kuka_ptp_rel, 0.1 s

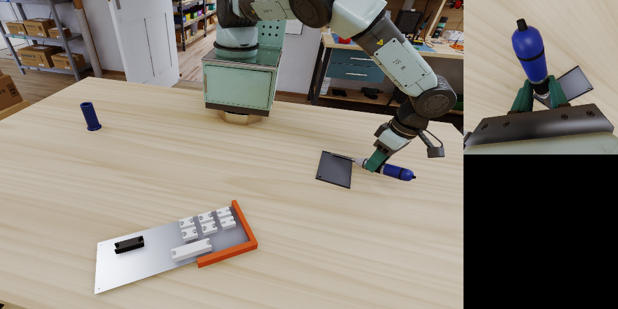R joints -36 75 43 73 -48 61 -142, 284 448 815, -11 -13 -99, 75 -66 0, 32. Camera 897 161 1247, -77 -16 -61, -23 97 3

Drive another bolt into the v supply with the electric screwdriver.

PTP_REL {A1 -0.38, A2 0.00, A3 0.29, A4 0.27, A5 -0.50, A6 0.25, A7 -1.75}
GRIP(0.4)
